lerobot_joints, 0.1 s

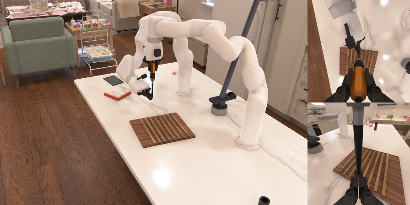R joints -37 22 33 129 50 77 -145, 418 -164 892, -32 88 -36, 94 34 0, 2. L joints 48 22 7 73 -2 84 -35, 409 -141 1088, 1 -3 -100, -100 0 -1, 27. Camera 1141 1253 1740, -41 -77 -49, -89 46 2
{"right_j1.pos": -36.9, "right_j2.pos": 21.7, "right_j3.pos": 32.7, "right_j4.pos": 129.3, "right_j5.pos": 50.2, "right_j6.pos": 76.9, "right_j7.pos": -145.4, "right_grip.pos": 2, "left_j1.pos": 47.7, "left_j2.pos": 21.6, "left_j3.pos": 7.5, "left_j4.pos": 73.0, "left_j5.pos": -2.2, "left_j6.pos": 84.0, "left_j7.pos": -35.2, "left_grip.pos": 30}

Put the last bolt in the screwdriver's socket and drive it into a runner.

{"right_j1.pos": -36.9, "right_j2.pos": 21.7, "right_j3.pos": 32.7, "right_j4.pos": 129.3, "right_j5.pos": 50.2, "right_j6.pos": 76.9, "right_j7.pos": -145.4, "right_grip.pos": 18, "left_j1.pos": 47.7, "left_j2.pos": 21.7, "left_j3.pos": 7.5, "left_j4.pos": 72.7, "left_j5.pos": -2.3, "left_j6.pos": 84.2, "left_j7.pos": -35.2, "left_grip.pos": 1}
